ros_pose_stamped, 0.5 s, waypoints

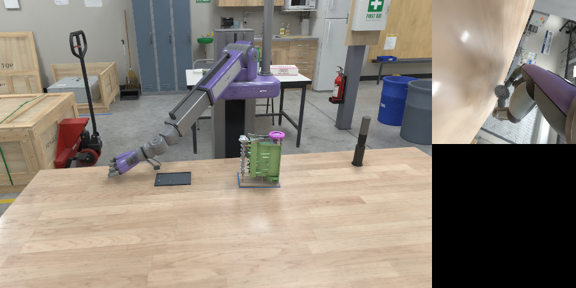R 523 -632 23, -44 -79 -44, 87 -48 0, 11, tips 18 25 104, 18 70 105, 7 33 70, -8 29 64, -17 31 57. Base. Camera 1687 -308 659, -90 10 -42, 11 99 -1
pose: {position: {x: 0.5225, y: -0.6324, z: 0.0232}, orientation: {x: 0.731, y: 0.430, z: -0.457, w: 0.270}}
gripper: {position: 0.0112}
thumb: {thumb_x: 0.0176, thumb_y: 0.0249, thumb_z: 0.1044}
index: {index_x: 0.0180, index_y: 0.0697, index_z: 0.1048}
middle: {middle_x: 0.0067, middle_y: 0.0326, middle_z: 0.0700}
ring: {ring_x: -0.0078, ring_y: 0.0288, ring_z: 0.0637}
little: {little_x: -0.0174, little_y: 0.0309, little_z: 0.0567}
base: {forward: 0.0000, left: 0.0000, turn_left: 0.000}

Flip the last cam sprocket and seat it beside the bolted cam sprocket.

pose: {position: {x: 0.5227, y: -0.6323, z: 0.0211}, orientation: {x: 0.731, y: 0.430, z: -0.457, w: 0.270}}
gripper: {position: 0.0000}
thumb: {thumb_x: 0.0176, thumb_y: 0.0319, thumb_z: 0.1024}
index: {index_x: 0.0192, index_y: 0.0619, index_z: 0.1011}
middle: {middle_x: 0.0067, middle_y: 0.0325, middle_z: 0.0699}
ring: {ring_x: -0.0082, ring_y: 0.0292, ring_z: 0.0633}
little: {little_x: -0.0165, little_y: 0.0309, little_z: 0.0576}
